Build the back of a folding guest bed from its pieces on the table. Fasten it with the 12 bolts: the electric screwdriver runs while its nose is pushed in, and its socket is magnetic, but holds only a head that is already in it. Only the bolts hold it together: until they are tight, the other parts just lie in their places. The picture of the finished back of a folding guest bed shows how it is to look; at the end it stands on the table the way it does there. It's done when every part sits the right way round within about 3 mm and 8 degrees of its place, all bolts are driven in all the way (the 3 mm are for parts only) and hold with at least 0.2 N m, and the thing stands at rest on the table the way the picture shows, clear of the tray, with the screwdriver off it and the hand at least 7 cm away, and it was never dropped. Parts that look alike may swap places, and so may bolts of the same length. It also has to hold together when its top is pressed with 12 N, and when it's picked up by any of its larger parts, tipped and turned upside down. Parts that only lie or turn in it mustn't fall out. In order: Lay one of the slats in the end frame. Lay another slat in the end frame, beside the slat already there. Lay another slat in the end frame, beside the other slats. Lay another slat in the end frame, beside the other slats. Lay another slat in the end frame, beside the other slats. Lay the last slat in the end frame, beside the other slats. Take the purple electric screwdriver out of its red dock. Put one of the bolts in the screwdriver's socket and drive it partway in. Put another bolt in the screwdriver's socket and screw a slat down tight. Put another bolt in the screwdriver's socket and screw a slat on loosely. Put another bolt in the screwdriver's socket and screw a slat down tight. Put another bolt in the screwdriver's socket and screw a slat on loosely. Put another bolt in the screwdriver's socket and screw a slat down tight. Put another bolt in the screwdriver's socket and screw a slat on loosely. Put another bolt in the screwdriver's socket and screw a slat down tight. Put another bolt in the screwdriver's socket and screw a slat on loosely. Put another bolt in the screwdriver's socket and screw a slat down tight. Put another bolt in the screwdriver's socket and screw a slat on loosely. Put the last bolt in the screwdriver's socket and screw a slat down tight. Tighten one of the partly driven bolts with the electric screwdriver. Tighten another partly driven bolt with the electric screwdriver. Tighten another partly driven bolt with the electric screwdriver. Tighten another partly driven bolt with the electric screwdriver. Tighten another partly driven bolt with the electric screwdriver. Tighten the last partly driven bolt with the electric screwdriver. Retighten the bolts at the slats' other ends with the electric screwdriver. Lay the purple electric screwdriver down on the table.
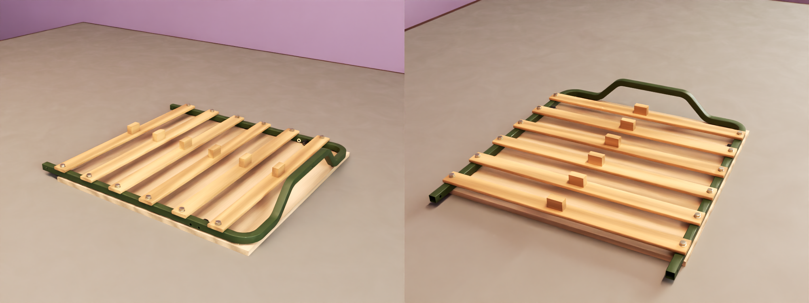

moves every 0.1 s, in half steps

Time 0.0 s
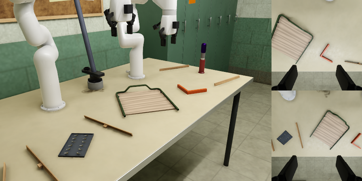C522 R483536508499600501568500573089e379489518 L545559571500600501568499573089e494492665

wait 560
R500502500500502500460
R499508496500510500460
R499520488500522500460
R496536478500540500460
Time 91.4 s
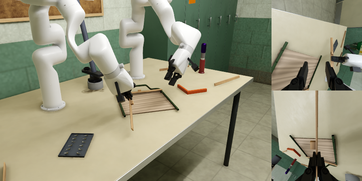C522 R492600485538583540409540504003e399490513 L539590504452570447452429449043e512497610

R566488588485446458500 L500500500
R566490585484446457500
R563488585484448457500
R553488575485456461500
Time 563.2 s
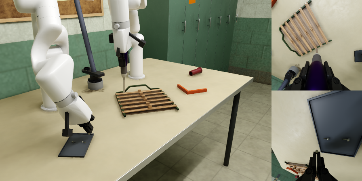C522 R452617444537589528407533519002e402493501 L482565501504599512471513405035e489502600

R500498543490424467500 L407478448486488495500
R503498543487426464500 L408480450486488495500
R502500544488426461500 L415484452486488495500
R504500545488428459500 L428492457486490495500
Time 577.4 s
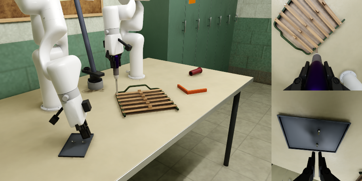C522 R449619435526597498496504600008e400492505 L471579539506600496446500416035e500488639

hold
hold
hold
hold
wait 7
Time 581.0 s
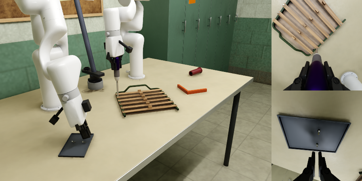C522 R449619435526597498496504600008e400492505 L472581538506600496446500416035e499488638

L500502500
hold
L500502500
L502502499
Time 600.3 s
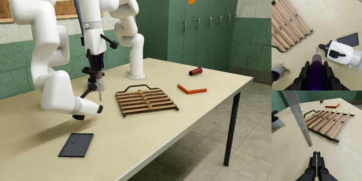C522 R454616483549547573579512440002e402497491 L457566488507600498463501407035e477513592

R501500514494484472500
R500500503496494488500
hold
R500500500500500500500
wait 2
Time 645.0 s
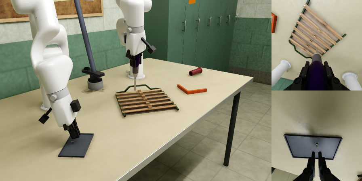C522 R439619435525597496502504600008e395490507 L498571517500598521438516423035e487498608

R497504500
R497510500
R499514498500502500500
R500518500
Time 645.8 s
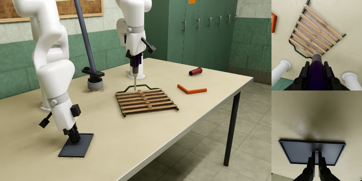C522 R438624435525597496502504600008e398492504 L498571517500598521438516423035e487498608

R500506500
hold
hold
R500502500500502500492
hold
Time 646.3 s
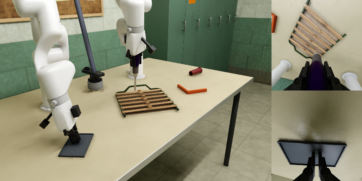C522 R438625435525597496503504600008e399492503 L498571517500598521438516423035e487498608

hold
hold
hold
hold
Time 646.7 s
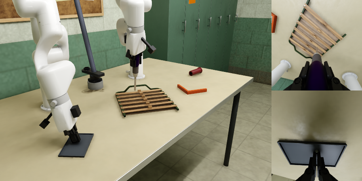C522 R438625435525597496503504600002e399492503 L498571517500598521438516423035e487498608

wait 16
R501500502 L499498498
R500494500 L488496491
R500486500500498500500 L475492484497502500500
R500474500499494498500 L455488472492502499500
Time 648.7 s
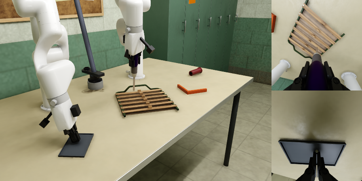C522 R438624435525597495503504600002e398491504 L497570516499598521438516423035e486498607

R502470506500484497500 L441484460489502499500
R505472514500468497500 L428480450489504499500
R508480519499452496500 L423478443488506497500
R509488528498436494500 L423476443486504498500
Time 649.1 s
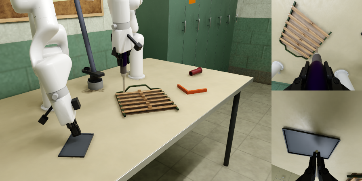C522 R439618437527596499486505599002e394490508 L483567507501599513436511424035e482501604

R509494531497428490500 L421476444486504498500e469526473
R510498533495422486500 L420474443486504498500
R510500533495420484500 L421478444486504498500
R510500533494422482500 L438490452489502499500
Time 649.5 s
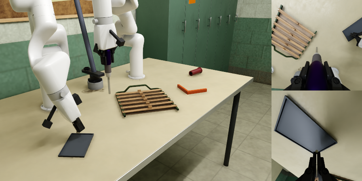C522 R442617445532594513433513573002e393490509 L465562494503600502434504425035e476508597

R510498533493422478500 L448500459490502500500
R509498534490424475500 L466514473493502498500
R510498533491424472500 L482520483
R510498533490426470500 L494520495
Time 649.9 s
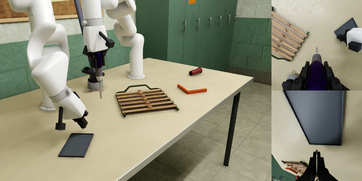C522 R444617453537589526408531525002e394490507 L456564488504600497433501426035e473513593

R512498531490426467500 L502516499498500501500
R512498531489428466500 L502506499
R513498533489430463500
R512498531487432460500 L498498501
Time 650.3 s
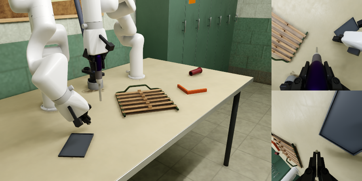C522 R446616459540583538416550479002e395491505 L457567488504600496433500426035e473512594

R509500534487432457500
R510500533484434454500
R513498533485436451500
R511500534485438451500
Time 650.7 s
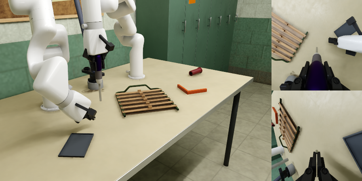C522 R449616467544574551462567436002e397492502 L456567488504600496433500426035e473512594

R512498531484440447500
R512498531484442447500
R510496533483444445500
R509496534483448442500
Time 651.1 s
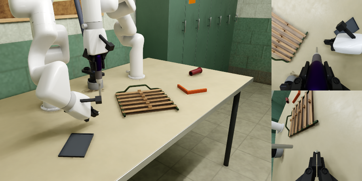C522 R451616474546563562519561423002e399493498 L456567488504600496433500426035e473512594

R510498533482450438500
R510500533482452438500
R510500530482454438500
R510500530482458441500
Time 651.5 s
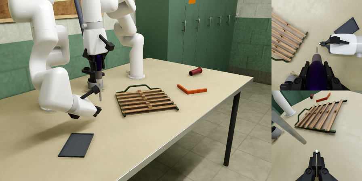C522 R452616480549553570563535430002e401496493 L456567488504600496433500426035e473512594

R508498524485468448500
R506498518489476460500
R503500510493486475500
R501500504
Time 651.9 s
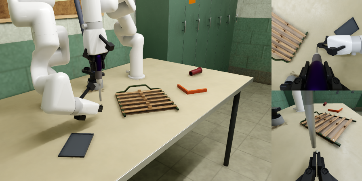C522 R454616484549543576584501445002e402498489 L456567488504600496433500426035e473512594

hold
R498500501500500500500
hold
R500500500
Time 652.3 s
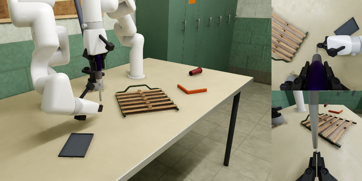C522 R454616485549543576584500445002e402498489 L456567488504600496433500426035e473512594

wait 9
L502500499
L502506499500502500500
L503514498
L503518500500502500500
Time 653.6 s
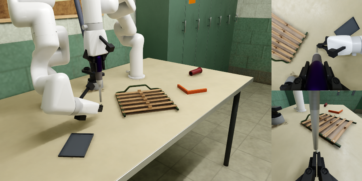C522 R454616485549543576584500446002e402498489 L457568488504600496432500427035e473512594

L503514500
L502508499
L500504500
L501504502
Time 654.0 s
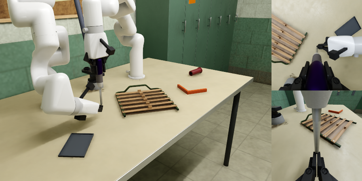C522 R454616485549543576584500445002e402498489 L457571488503600496432500427035e473512594

L500502500
hold
hold
hold
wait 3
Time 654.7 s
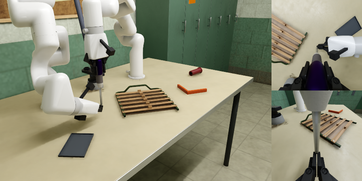C522 R454616485549543576584500445002e402498489 L457571488504600496432500427035e473512594

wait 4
R500500500500500500514
R500500500500500500509
hold
hold
hold
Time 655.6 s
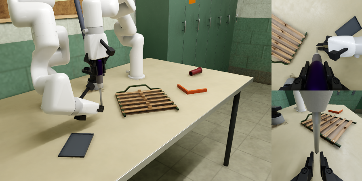C522 R454616485549543576584500446015e402498489 L457571488504600496432500427035e473512594

hold
hold
R499498498
R496496495 L500496500
R491490485500500503500 L501490502
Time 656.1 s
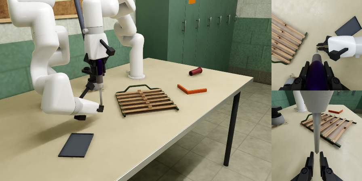C522 R454616484549543576584500446015e402498489 L457571488504600496432500427035e473512594

R486482475499502506500 L502482503
R487474467499508518500 L503478518
R489470466497516532525 L507478535500498500500
R492462463495524549500 L511486560500494500500
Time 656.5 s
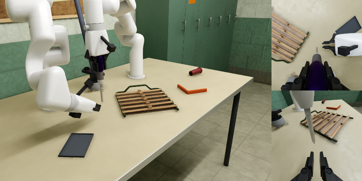C522 R451611478548550572580510441015e399495494 L458568491504600496432500427035e474508598

R493456465493534563500 L515494582500492500500
R497452467490542566500 L519502599500492500500e530436594
R498452468489548567500 L521508608502492499500
R500452467486554564500 L520508611503492500500
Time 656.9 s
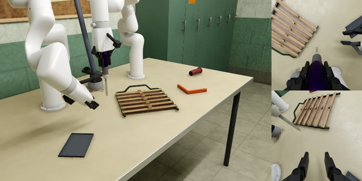C522 R450602472539570559553535423040e391489512 L461568508504600496436499423035e481495617

R501452466484556561500 L518508608503492500500
R501454466482558555500 L514506606501492502500
R503452465479562552500 L513508609500490500500
R500450464476566547500 L514512603502490499500
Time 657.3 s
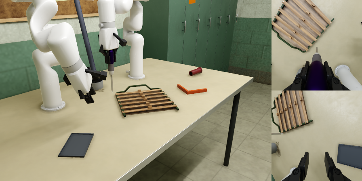C522 R450592465525590536500538407040e385488524 L466570531504600497441499419035e500489634

R498450468473566541500 L513516591503494500500
R500452470471564535500 L514522573503496500500
R498458471472560529500 L510524548500496500500
R498468478479546522500 L501522524
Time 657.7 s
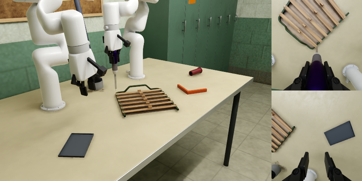C522 R450581458507599508444510418040e383489532 L469575549504600497445500416035e513490644

R499478486485532514500 L500518510500498500500
R499488493491516507500 L501508502
R500496497
L500498497
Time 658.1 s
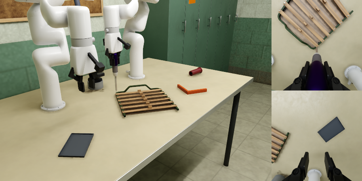C522 R450577456501600500432500427040e383489534 L469578551504600497446500416035e513490644

R500502500
L500498500
Le508502497
hold
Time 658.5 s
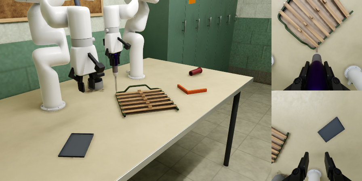C522 R450578456501600500432500426040e383489534 L469578550504600497446500416035e513490644

hold
hold
hold
hold
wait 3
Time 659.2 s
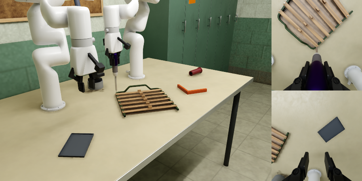C522 R450578456501600500432500426040e383489534 L469578550504600497446500416035e514490644

hold
hold
hold
hold
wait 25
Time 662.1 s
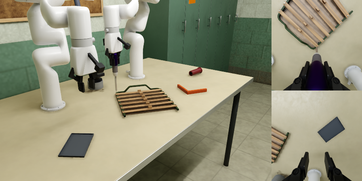C522 R450578456501600500432500426040e383489534 L469578550504600497446500416035e514490644

hold
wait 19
L502500499
L502502499
L502506499
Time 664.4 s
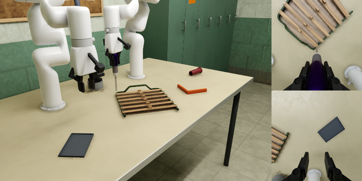C522 R450578456501600500432500426040e383489534 L469579550504600497446500416035e514490644

L500508497
L502508499
L503506500
hold
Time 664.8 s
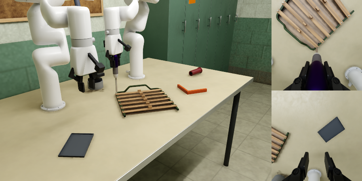C522 R450578456501600500432500426040e383489534 L469581550504600497446500416035e513490643

L500500500
hold
hold
hold
L500498500
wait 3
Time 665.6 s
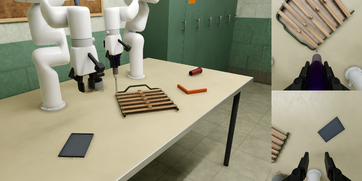C522 R450578456501600500432500426040e383489534 L469581550504600497446500416035e513490643

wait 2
L500500500
L500502500
hold
L500502500
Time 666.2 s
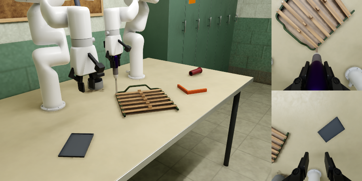C522 R450578456501600500432500426040e383489534 L469581550504600497446500416035e513490643

hold
L500502500
L502500499
L501500502
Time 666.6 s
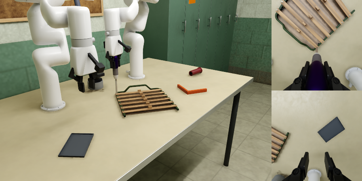C522 R450578456501600500432500426040e383489534 L469582550504600497446500416035e512490643

hold
L500498503
L497500502
L497500500
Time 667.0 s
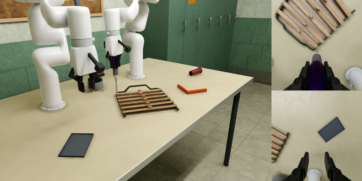C522 R450578456501600500432500426040e383489534 L469582550504600497446500416035e513490643

L498500497
L500500497
hold
L503500498
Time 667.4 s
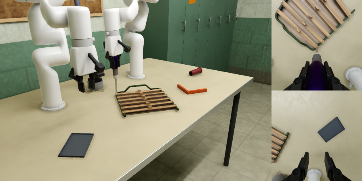C522 R450578456501600500432500426040e383489534 L469582550504600497446500416035e512490643

hold
L501500502500500500500
L500500503
hold
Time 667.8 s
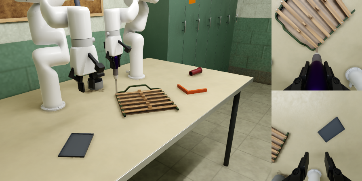C522 R450578456501600500432500426040e383489534 L469582550504600497446500416035e512490643

hold
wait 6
L500504500
L500506500
L501510502
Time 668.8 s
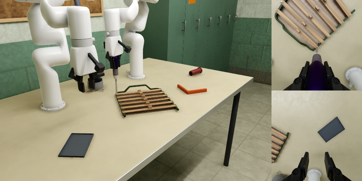C522 R450578456501600500432500426040e383489534 L469582550504600497446500416035e512490643

L502510503
L500510503
hold
L497508502
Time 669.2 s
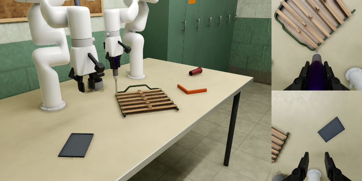C522 R450578456501600500432500426040e383489534 L469583550504600497446500416035e512490643

L498508501
L500508500
hold
L503508500
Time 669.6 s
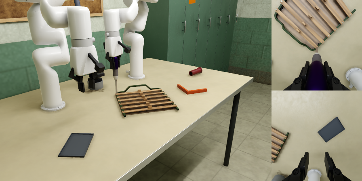C522 R450578456501600500432500426040e383489534 L469583550504600497446500416035e512489642

L503508500
hold
L500508503
hold
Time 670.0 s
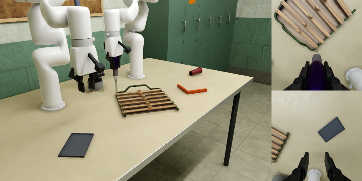C522 R450578456501600500432500426040e383489534 L469583550504600497446500416035e512490642

L500510503
hold
hold
hold
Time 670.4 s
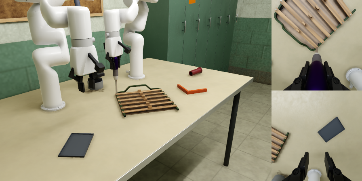C522 R450578456501600500432500426040e383489534 L469583550504600497446500416035e512489642

hold
hold
hold
hold
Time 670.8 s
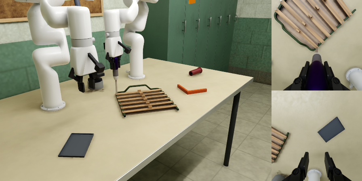C522 R450578456501600500432500426040e383489534 L469584550504600497446500416035e512490642

L500508500
hold
hold
L501508502
